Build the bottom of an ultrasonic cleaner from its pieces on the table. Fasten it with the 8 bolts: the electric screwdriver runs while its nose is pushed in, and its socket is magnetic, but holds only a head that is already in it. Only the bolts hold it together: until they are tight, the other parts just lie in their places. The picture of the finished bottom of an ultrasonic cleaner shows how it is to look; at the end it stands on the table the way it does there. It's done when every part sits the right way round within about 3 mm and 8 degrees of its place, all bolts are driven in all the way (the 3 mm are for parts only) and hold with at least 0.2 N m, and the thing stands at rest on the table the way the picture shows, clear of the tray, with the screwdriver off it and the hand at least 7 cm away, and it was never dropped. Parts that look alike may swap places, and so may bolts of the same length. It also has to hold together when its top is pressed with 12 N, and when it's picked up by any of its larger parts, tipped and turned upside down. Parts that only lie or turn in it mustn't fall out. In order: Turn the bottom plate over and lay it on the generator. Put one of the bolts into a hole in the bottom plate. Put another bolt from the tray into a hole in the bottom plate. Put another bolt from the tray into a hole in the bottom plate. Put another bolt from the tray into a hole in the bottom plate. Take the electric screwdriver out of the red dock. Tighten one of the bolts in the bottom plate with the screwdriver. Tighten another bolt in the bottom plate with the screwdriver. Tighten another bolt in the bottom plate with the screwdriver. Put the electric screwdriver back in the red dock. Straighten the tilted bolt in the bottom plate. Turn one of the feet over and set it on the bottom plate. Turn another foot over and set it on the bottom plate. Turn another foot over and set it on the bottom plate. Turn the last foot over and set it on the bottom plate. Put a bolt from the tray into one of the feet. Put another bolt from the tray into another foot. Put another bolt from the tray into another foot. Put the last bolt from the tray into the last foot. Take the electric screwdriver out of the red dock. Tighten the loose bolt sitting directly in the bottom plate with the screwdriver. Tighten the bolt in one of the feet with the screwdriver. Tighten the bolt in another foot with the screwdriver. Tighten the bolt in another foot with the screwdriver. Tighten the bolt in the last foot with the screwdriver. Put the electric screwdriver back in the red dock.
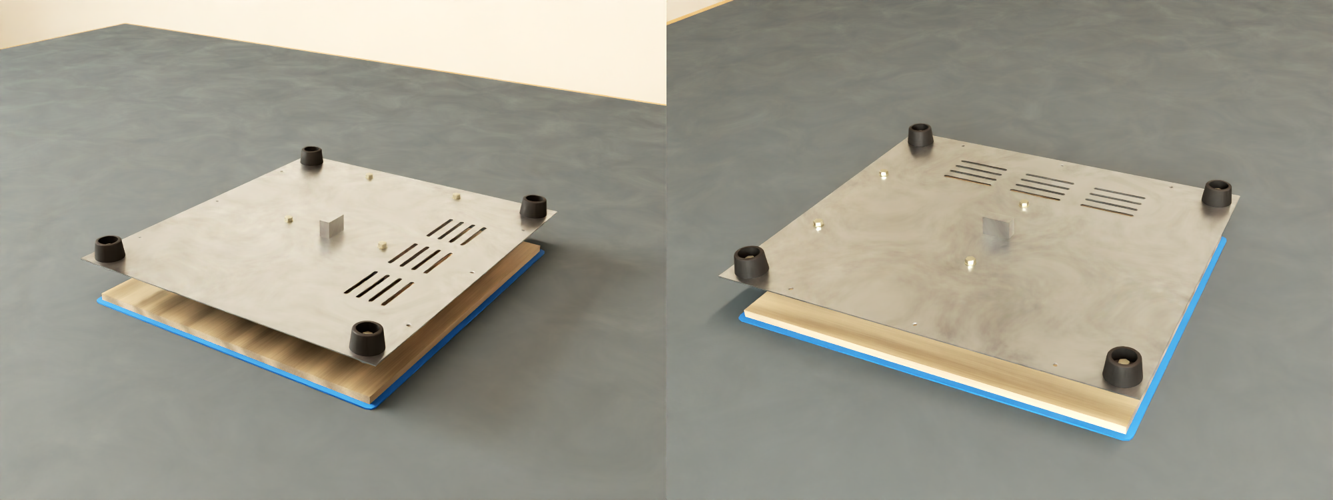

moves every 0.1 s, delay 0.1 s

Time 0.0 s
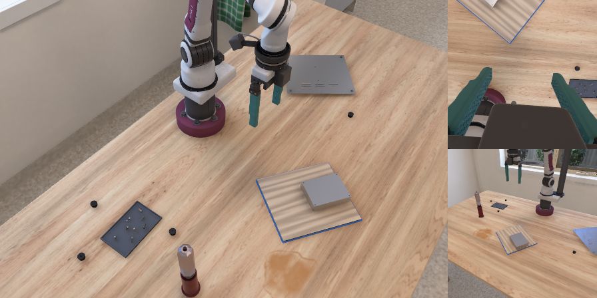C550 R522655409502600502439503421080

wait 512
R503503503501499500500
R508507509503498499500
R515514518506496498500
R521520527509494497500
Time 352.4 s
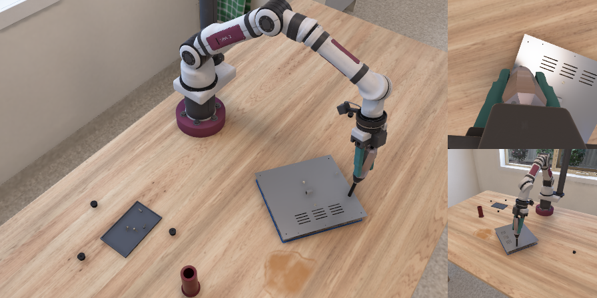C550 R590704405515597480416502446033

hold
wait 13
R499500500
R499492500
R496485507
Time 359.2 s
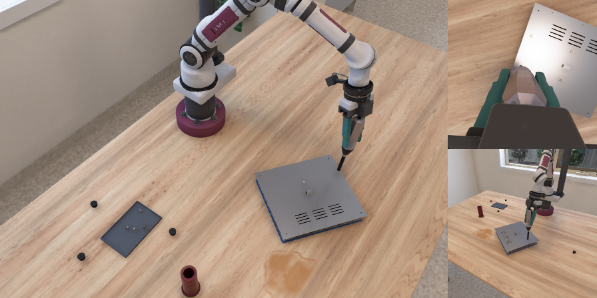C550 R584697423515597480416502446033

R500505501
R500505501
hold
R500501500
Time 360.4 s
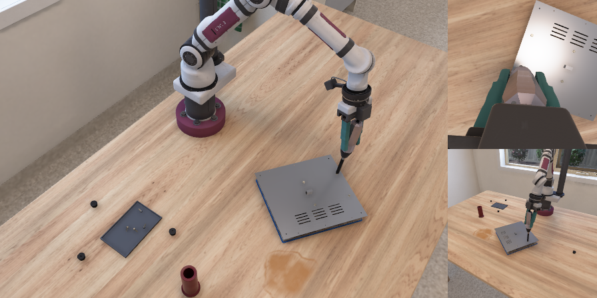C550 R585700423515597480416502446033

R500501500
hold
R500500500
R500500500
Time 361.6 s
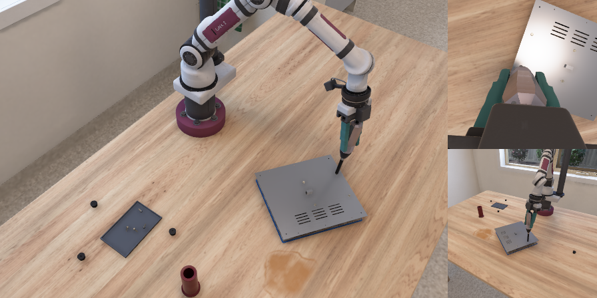C550 R584701423514597481416502446033

hold
hold
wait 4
R500499501
hold
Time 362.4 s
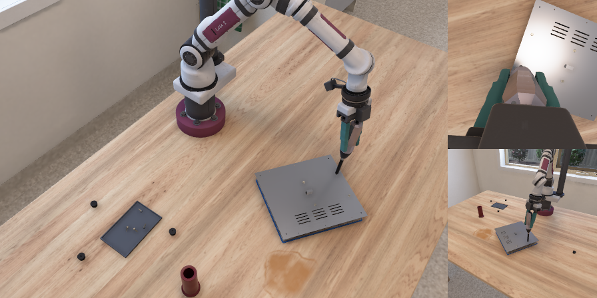C550 R584701423514597481416502446033

R500499501
R500500501
hold
R499500500
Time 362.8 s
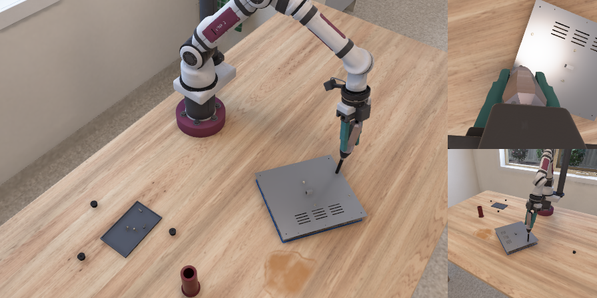C550 R584701424514597480416502446033

hold
R499500498
R501500498
hold
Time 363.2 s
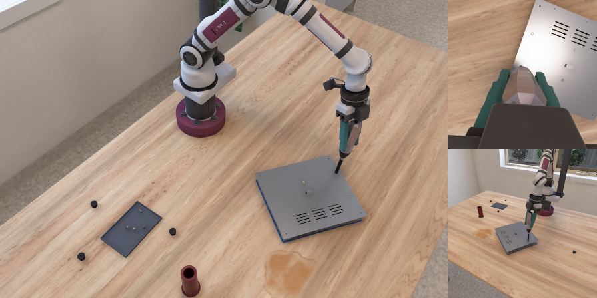C550 R584701424515597481416502446033

R502499499
R502499500
R502499501
R501500502
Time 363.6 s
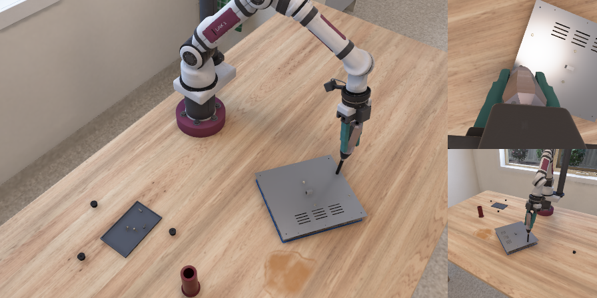C550 R585701423515597481416502446033

R499500501
hold
R499500500
hold
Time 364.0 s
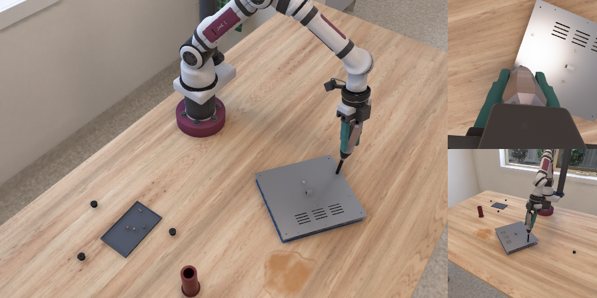C550 R585701424514597480416502446033

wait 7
R500502500
R500503500
R500504500
hold
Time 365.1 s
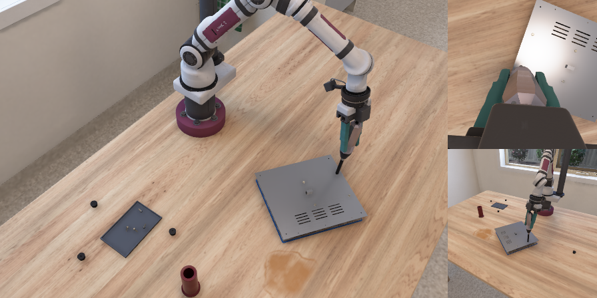C550 R585702424515597480416502446033

R500503500
R499503500
R499504500
hold
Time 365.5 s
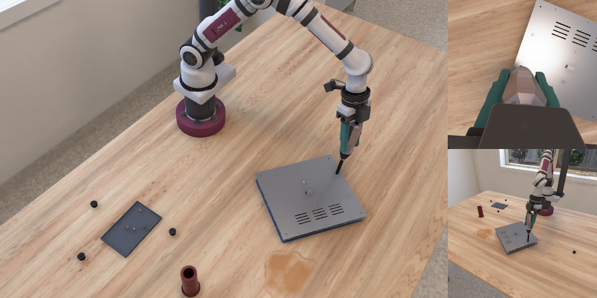C550 R585702424515597480416502446033

R500504500
hold
hold
hold
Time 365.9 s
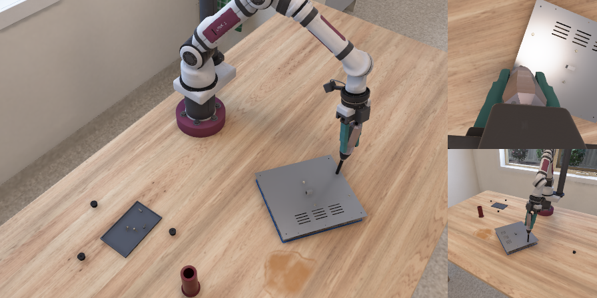C550 R585702424515597480416502446033

R500504500
hold
hold
hold
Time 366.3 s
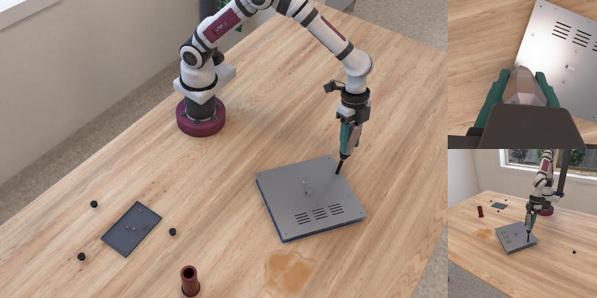C550 R585703424515597480416502446033

R499504500
hold
hold
R500504500
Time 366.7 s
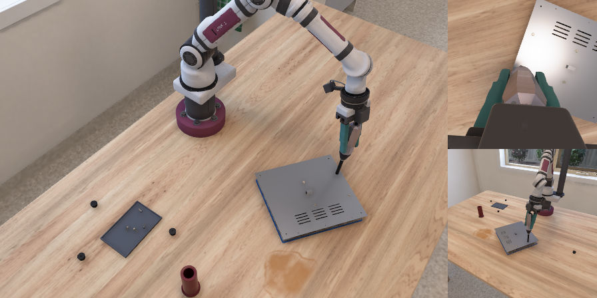C550 R584703424515597480416502446033

hold
hold
hold
R500504500
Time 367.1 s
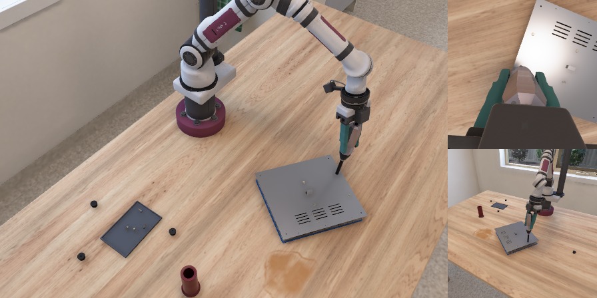C550 R585703424515597480416502446033

hold
hold
R499504500
hold
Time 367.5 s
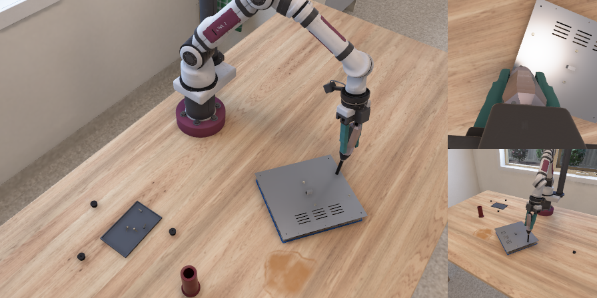C550 R585703424515597480416502446033

R500505500
hold
R500504500
hold
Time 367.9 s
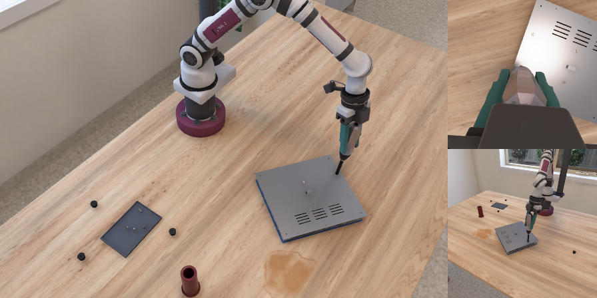C550 R585703424514597480416502446033

hold
hold
R499504500
hold
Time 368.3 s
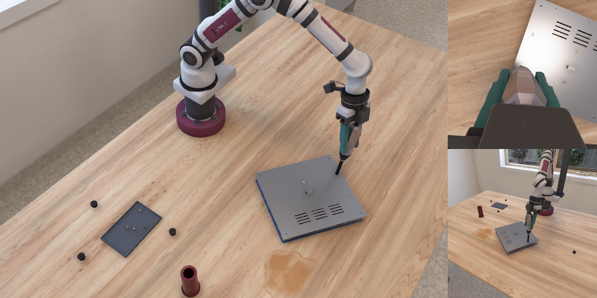C550 R585703424515597480416502446033

R500504500
R500504500
hold
hold
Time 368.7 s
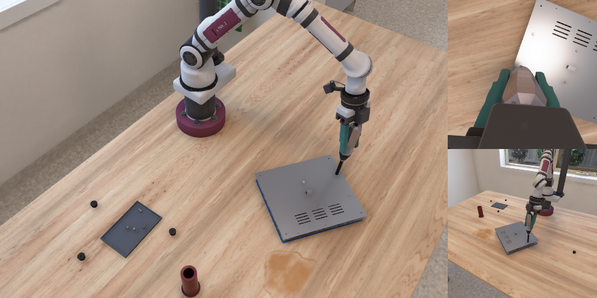C550 R585703424515597480416502446033

hold
R500504500
hold
hold
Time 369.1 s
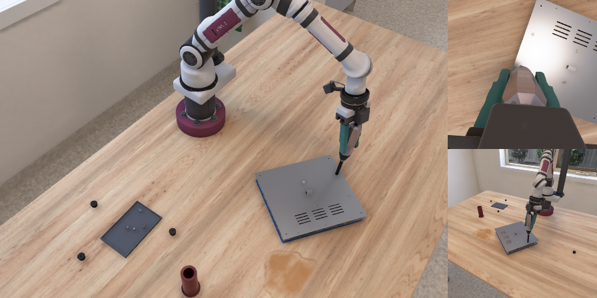C550 R585703424515597480416502446033

R499504500
hold
R500504500
R500504500
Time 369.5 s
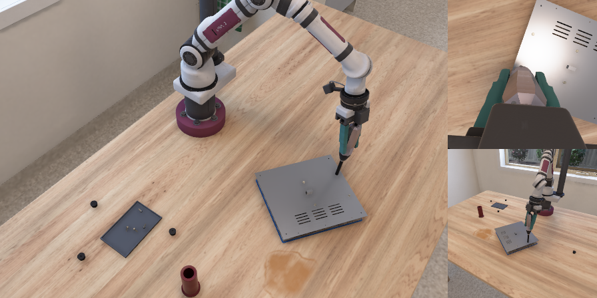C550 R584704424515597480416502446033

hold
hold
hold
R500505500
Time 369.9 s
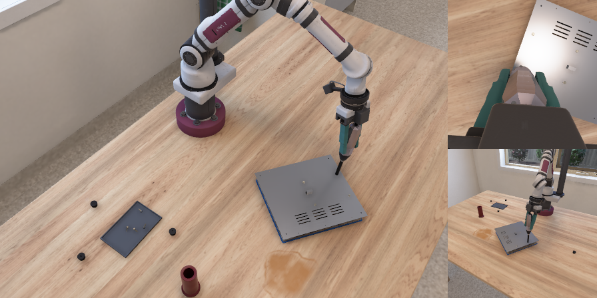C550 R585704424515597480416502446033

hold
hold
hold
hold
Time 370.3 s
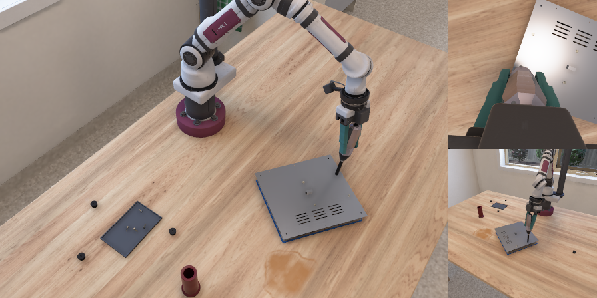C550 R585704424515597480416502446033

hold
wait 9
R499502500
R499494500
R494486498
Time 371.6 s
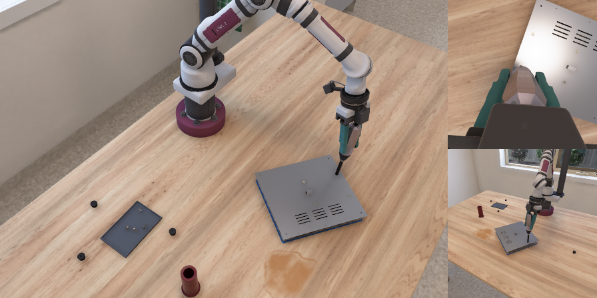C550 R584703424515597480416502446033

R483483495
R470481491
R462486488
R459490488
